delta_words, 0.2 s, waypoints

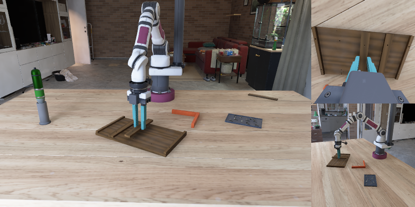R -62 367 770, 0 100 1, -86 -1 51, 23. Camera 410, 0 34 94, 100 0 0

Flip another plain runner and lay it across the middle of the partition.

R right 1 down 13 near 2 tipaway 0 close 21
